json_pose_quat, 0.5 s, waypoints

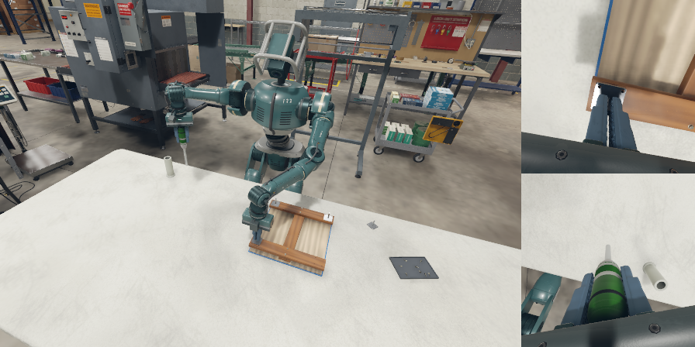R 400 -340 1058, 0 0 -100, 50 -87 0, 31. L 612 111 821, -1 0 -100, 0 100 0, 4. Base. Camera 1262 330 1595, -78 -26 -56, -34 94 4
{"right": {"position": [0.400, -0.340, 1.058], "rotation": [0.000, -0.966, -0.259, 0.002], "gripper": 0.031}, "left": {"position": [0.612, 0.111, 0.821], "rotation": [0.003, -0.002, -1.000, -0.001], "gripper": 0.004}, "base": [0.000, 0.000, 0.000]}

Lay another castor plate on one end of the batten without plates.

{"right": {"position": [0.400, -0.339, 1.059], "gripper": 0.000}, "left": {"position": [0.613, 0.110, 0.816], "rotation": [0.002, -0.002, -1.000, -0.001], "gripper": 0.000}}
